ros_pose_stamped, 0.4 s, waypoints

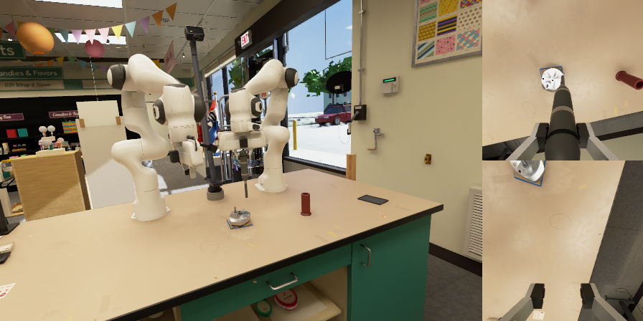R 521 -229 1050, 0 4 -100, 99 12 0, 42. L 356 41 1047, 0 1 -100, 29 96 1, 32. Camera 1318 -375 1227, -91 38 -18, 40 91 -7
right_pose: {position: {x: 0.5213, y: -0.2291, z: 1.0499}, orientation: {x: -0.663, y: -0.748, z: -0.013, w: 0.014}}
right_gripper: {position: 0.0416}
left_pose: {position: {x: 0.3559, y: 0.0408, z: 1.0468}, orientation: {x: -0.146, y: -0.989, z: -0.004, w: 0.001}}
left_gripper: {position: 0.0315}

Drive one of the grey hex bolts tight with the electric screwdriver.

right_pose: {position: {x: 0.5212, y: -0.2293, z: 1.0499}, orientation: {x: -0.664, y: -0.747, z: -0.011, w: 0.011}}
left_pose: {position: {x: 0.3508, y: 0.0266, z: 1.0106}, orientation: {x: -0.174, y: -0.985, z: -0.003, w: 0.001}}
left_gripper: {position: 0.0214}
